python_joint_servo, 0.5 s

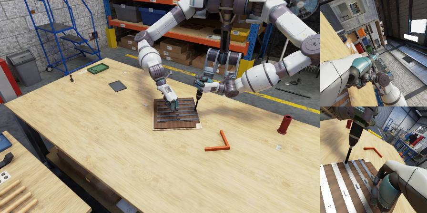R joints 61 44 -61 97 70 -52 -20, 676 -120 60, 0 1 -100, 49 87 1, 1, tips 24 43 133, 27 74 135, 8 54 93. L joints 90 44 -123 110 -94 -49 -107, 562 -42 244, -11 -97 20, -99 11 -2, 0, tips 83 -118 99, 31 -43 81, 7 -40 75. Torso joints 520. Base. Camera 1591 313 844, -70 -39 -60, -47 88 -3
right.servo_j([1.060, 0.770, -1.068, 1.692, 1.225, -0.906, -0.356])
right.gripper.move(0.001)
right.move_thumb(0.024, 0.043, 0.133)
right.move_index(0.027, 0.074, 0.135)
right.move_middle(0.008, 0.054, 0.093)
left.servo_j([1.568, 0.772, -2.143, 1.927, -1.640, -0.858, -1.873])
left.gripper.move(0.000)
left.move_thumb(0.083, -0.118, 0.099)
left.move_index(0.031, -0.043, 0.081)
left.move_middle(0.007, -0.040, 0.075)
torso.move(0.520)
base.move(0.000, 0.000, 0.000)

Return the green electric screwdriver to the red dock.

right.servo_j([1.060, 0.771, -1.068, 1.693, 1.224, -0.906, -0.355])
right.gripper.move(0.000)
right.move_index(0.027, 0.073, 0.135)
left.servo_j([1.570, 0.776, -2.139, 1.935, -1.637, -0.855, -1.874])
left.move_index(0.031, -0.044, 0.078)
left.move_middle(0.008, -0.044, 0.071)
